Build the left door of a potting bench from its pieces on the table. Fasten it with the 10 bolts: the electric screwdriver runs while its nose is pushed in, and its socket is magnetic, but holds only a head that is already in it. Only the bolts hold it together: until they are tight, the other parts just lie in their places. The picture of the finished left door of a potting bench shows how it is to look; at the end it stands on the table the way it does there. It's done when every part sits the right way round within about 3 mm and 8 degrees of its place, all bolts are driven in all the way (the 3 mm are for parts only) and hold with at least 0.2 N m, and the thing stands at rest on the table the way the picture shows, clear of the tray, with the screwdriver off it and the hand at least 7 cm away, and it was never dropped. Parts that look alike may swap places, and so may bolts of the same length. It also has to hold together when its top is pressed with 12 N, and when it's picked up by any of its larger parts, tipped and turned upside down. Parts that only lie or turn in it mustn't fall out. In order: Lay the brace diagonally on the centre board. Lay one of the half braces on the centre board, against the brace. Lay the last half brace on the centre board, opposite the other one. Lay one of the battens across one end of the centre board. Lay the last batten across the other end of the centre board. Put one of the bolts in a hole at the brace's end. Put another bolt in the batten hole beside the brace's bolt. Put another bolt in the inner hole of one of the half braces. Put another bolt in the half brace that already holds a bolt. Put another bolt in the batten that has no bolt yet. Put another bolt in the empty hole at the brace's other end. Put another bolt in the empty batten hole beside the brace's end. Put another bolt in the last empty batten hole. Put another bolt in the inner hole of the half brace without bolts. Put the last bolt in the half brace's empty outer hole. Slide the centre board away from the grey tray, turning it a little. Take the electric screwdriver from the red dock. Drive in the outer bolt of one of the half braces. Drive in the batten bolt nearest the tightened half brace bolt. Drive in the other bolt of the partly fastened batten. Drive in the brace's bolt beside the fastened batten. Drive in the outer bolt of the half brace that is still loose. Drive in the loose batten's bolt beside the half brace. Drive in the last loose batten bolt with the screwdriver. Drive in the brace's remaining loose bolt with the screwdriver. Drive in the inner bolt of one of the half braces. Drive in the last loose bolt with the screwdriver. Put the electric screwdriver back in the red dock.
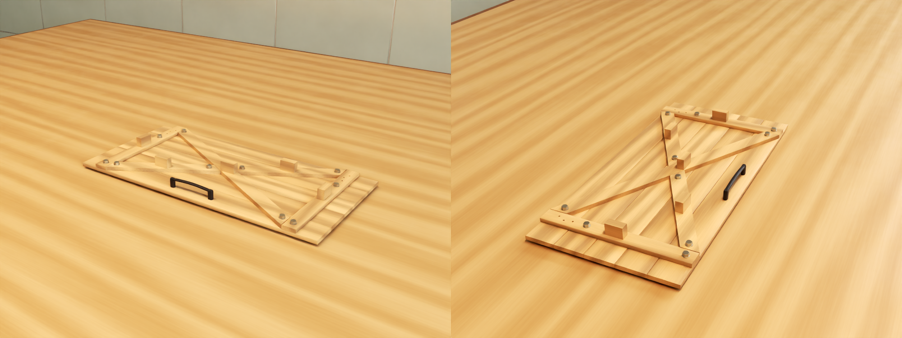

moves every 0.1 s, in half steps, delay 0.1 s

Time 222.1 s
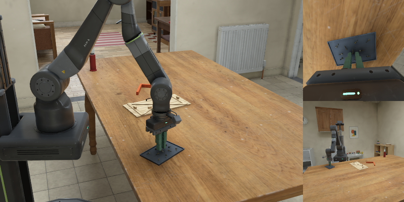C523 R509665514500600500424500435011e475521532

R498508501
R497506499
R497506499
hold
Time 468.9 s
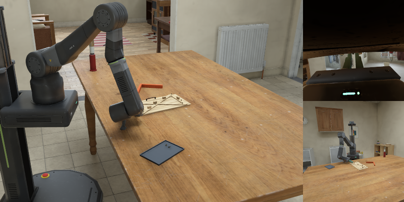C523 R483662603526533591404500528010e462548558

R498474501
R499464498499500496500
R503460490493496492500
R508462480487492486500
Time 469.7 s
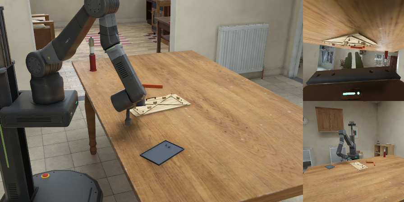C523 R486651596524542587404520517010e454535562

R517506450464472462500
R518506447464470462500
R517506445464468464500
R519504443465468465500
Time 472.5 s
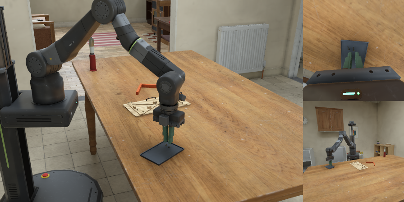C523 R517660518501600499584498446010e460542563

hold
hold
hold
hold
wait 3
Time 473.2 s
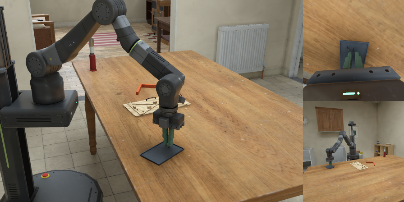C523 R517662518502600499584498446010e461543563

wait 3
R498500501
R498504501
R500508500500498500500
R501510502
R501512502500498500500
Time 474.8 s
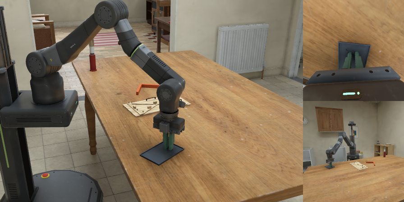C523 R517667518502600499585498447010e462546562

hold
hold
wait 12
R499494503
R497488503
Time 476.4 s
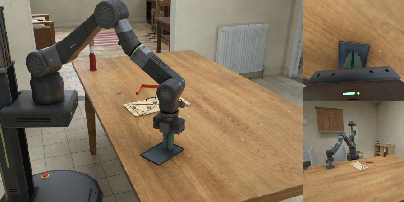C523 R517667518501600499585498447006e462546562

R498476505498500501500
R499466509496500501500
R496462527492498503500
R493466547487498506500
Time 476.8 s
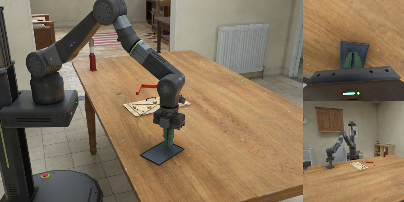C523 R517661520501600497585498448006e461543564

R492474570482498510500
R492484587477496512500
R489488597473496513500
R483490599473496513500
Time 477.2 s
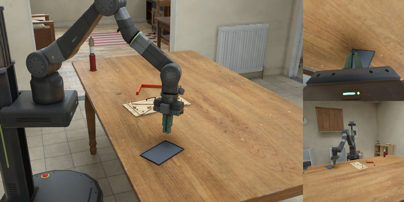C523 R515657536494598483587497450006e461536576

R486488596473496513500
R492488594473496513500
R496488594473496513500
R496490594473496513500
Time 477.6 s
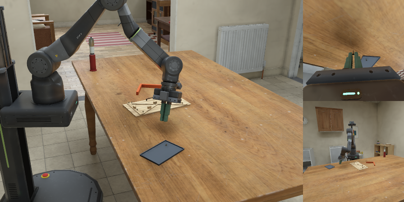C523 R513655556485592463588496453006e462534594

R492492596473496513500
R490494594473496513500
R490492594474496515500
R491488596474498515500
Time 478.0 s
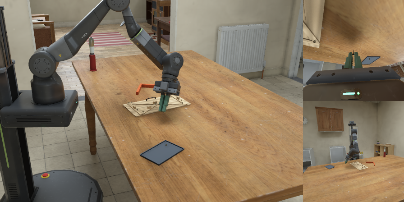C523 R512653574479582447590495457006e464537611

R489490599473498513500
R491492598473496513500
R491494596473496513500
R488492595473496513500
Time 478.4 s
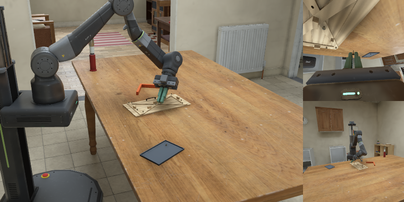C523 R510651598472565429592496460006e465544629

R489492592475496513500
R495496590475496515500
R497504579479498512500
R495512561484498508500
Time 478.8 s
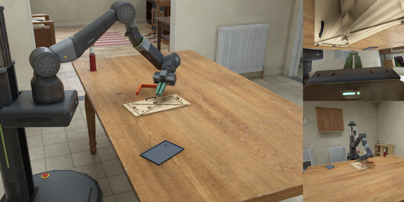C523 R508650618469547418593498464006e465556646

R495520535491500505500
R497528516497500503500
R499526503
R499518498
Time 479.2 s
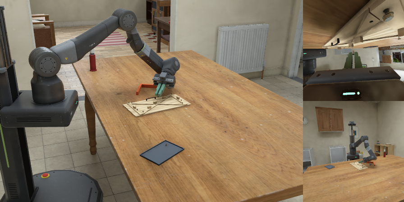C523 R508655625468541415593499464006e466566654

R499510496
hold
hold
hold
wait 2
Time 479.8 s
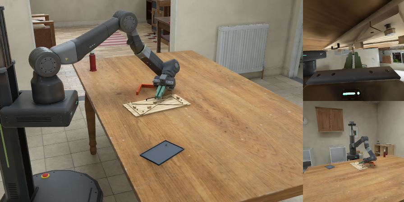C523 R508657625468541415593499464006e467568654

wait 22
R501502497501498502500
R502506495501498504500
R502508493501498504500
R502508495
R501506497501498502500
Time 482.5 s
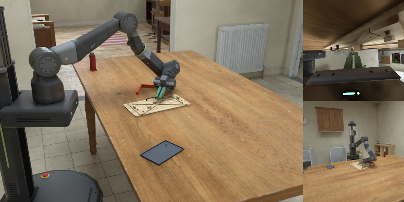C523 R509659625468541415594501465006e467569654

R501506497
R501506496
R501504497
R499500503
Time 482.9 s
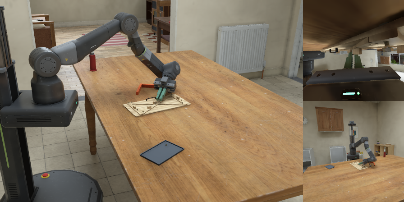C523 R509660624468541415594502466006e468571654

R494498502
R493498498
hold
R498500494
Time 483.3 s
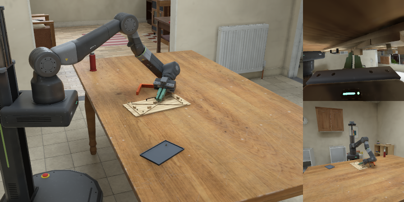C523 R509661625468541415594502466006e468571654

R501500496
R503500497
R500500500
R496500501
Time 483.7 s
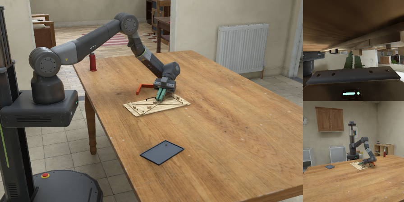C523 R509661624468541415594502466006e468571654

R494500502
R496498499
R499498496
R501498496
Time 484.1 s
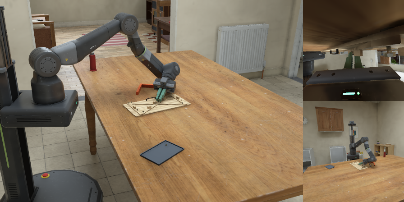C523 R509661625468541414594502466006e468571654

R501500497
R498502501
hold
R497500499
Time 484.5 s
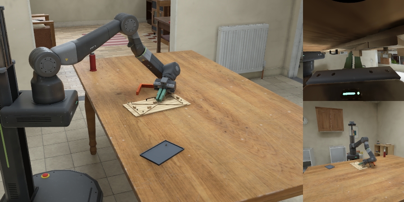C523 R509661625468541415594502466006e468571654

hold
hold
hold
hold
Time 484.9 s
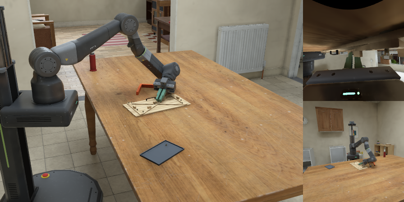C523 R509661625468541415594502466006e468571654

hold
hold
R499500498500500500514
R499500498500500500504
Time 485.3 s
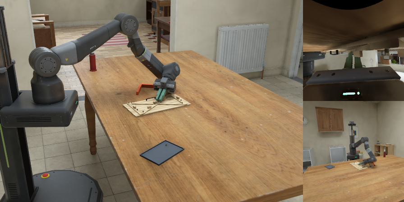C523 R509661625468541415594502466006e468571654

hold
hold
hold
hold
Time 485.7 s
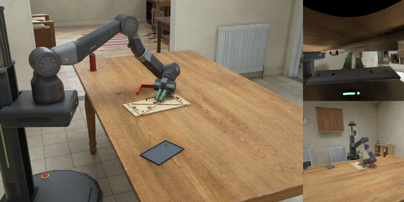C523 R509662625468541414594502466010e468572654

hold
hold
hold
hold
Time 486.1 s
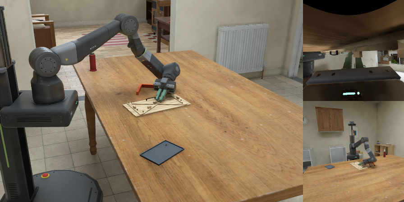C523 R509662625468541414594502466010e468572654

hold
hold
hold
hold
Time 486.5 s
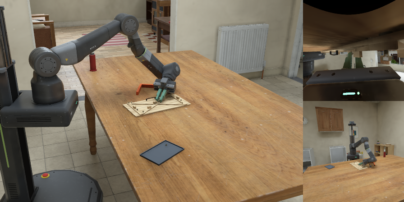C523 R509662625468541414594502466010e468572654

hold
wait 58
R497496499
R497492499
R497482497
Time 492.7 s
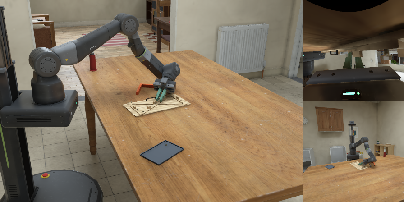C523 R509661625468541414594502466010e468572654

R498470494502500499500
R499462485504500499500
R500458475508500497500
R500468451516498497500
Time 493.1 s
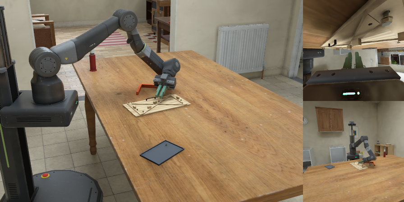C523 R509655623468543415594502466010e467566653

R501480430521494495500
R502492413525494494500
R504500406529494492500
R504502401531494492500
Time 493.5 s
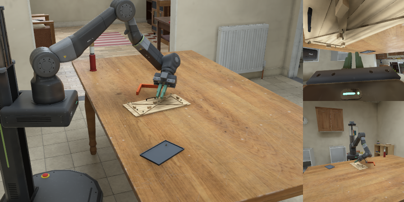C523 R510652607473557422595504470010e465553642

R503502402531492492500
R504504401531492492500
R506508399532492493500
R508508398532492493500
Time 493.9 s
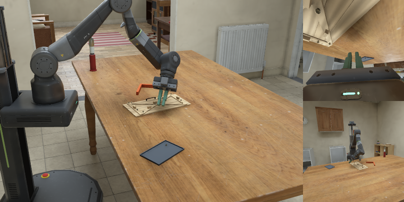C523 R511653589480573434597505475010e464540624

R506504399531492492500
R504502401531494492500
R503500404531494492500
R504500406531492492500
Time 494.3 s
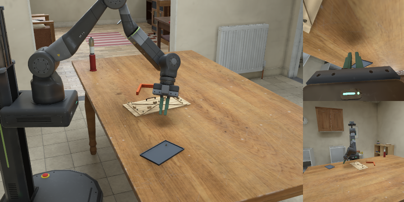C523 R513654567487587452598505482010e462534605

R502500406531492492500
R502502406531494492500
R504500406529494492500
R504500408529492492500
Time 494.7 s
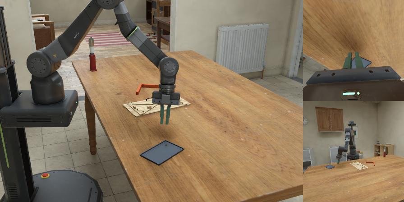C523 R514655544495597476599502488010e459532588

R501500411529492492500
R500506426525494494500
R500512443520496495500
R499520466511498496500
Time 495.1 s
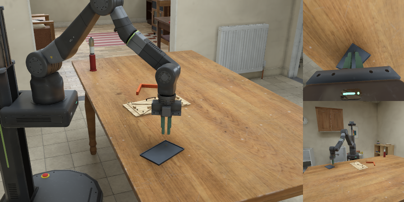C523 R515655528500600493600499493010e458535571

R498524482506498498500
R498522494
R497516499
hold
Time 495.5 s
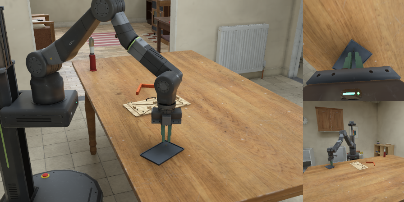C523 R515661522502600499600498494010e459540565

hold
hold
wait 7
R499500503500502500500
R498504501500510500500
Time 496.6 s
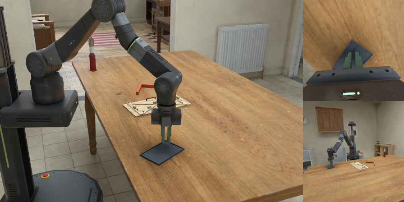C523 R515661522502600499600498494010e460541565

R498510501500518500500
R498514501500524500500
R498516501499524498500
R498514501499514498500
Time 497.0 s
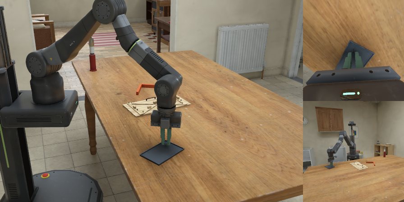C523 R515664522501600499598498480010e461542564

R496510501
R498506501
R498504501
R499502503
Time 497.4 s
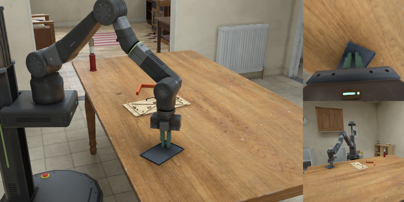C523 R515667522502600499597498477010e461543564

hold
R499500503500500500490
hold
hold
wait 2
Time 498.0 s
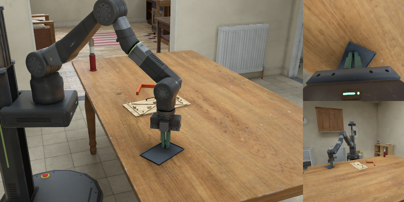C523 R514667522502600499597498477006e462544564

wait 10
R499494503
R499484503
R498470507500504500500
R498460513502508499500
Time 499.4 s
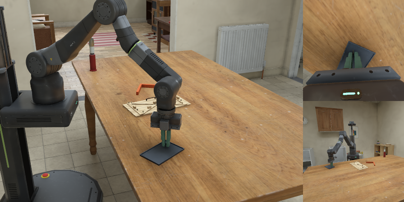C523 R515665522502600499597498476006e461543564

R501462527506518498500
R503470541509532497500
R505480558513544495500
R505488570515552495500
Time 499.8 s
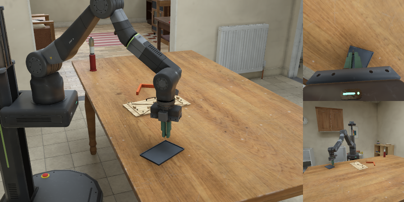C523 R515658529504600504591498459006e458538567

R506492574517556494500
R506494574520558495500
R506494574522558497500
R508494573523556499500
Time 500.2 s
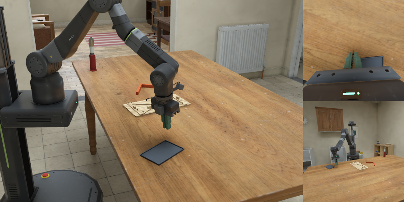C523 R516657544511598514566503425006e456533572

R509494575523556500500
R509496575524556502500
R509494575527556504500
R504494575527554506500
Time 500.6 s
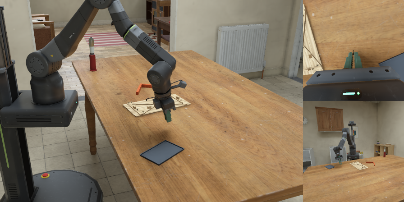C523 R518656560519595525530518406006e455530577

R504494573527554506500
R504496575528554507500
R504496575530552509500
R504496575531550511500
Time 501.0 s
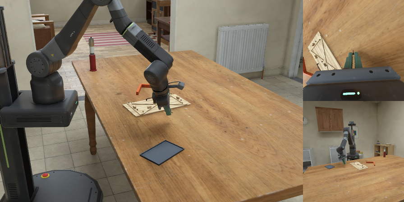C523 R519656576527590535490539408006e454528581

R506494574534550512500
R504494575534550514500
R504492573535548516500
R506492572535546516500
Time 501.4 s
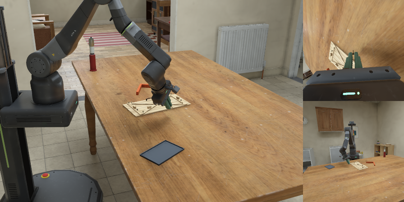C523 R521655592534583545454556431006e454527585

R504494575536546517500
R502494575538544519500
R502492573538542519500
R506490572539542521500
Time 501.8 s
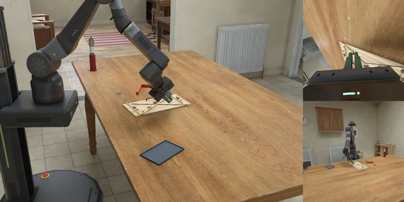C523 R522654608540574554428562468006e455527590

R506490574539540523500
R502492575542538524500
R500492576542538524500
R502492573543536526500
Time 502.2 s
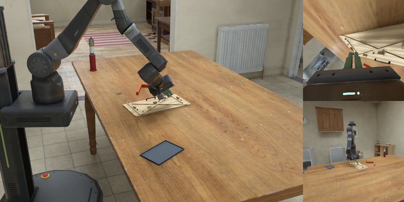C523 R523652624545564562414551509006e456528594

R503492571543534526500
R502492569544532525500
R504494566543530526500
R505496564541528526500
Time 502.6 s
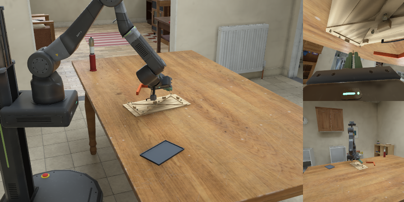C523 R524651640550553568414525544006e459531599

R505506551535522522500
R502518537526516514500
R503526520515508507500
R499528511508504504500
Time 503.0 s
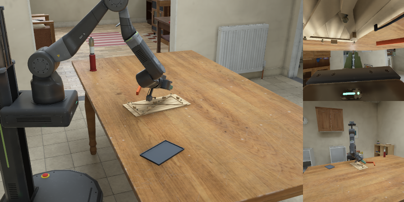C523 R525653650554545571420501560006e464536603

R498524505
R497518503
R498510501
hold
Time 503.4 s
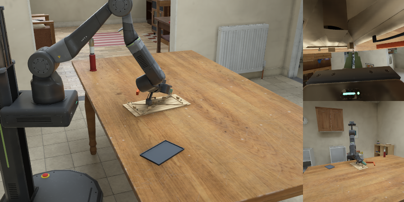C523 R525658651554544572420499561006e468541603

hold
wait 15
R496502501499498498500
R495506504497498497500
R496508506
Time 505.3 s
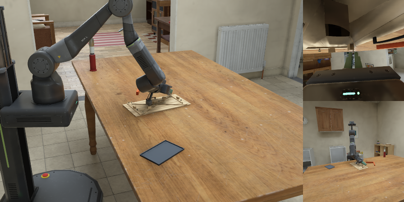C523 R525659651554544572420499560006e468542603

R496508506
R497506503
R497502499
R499500496
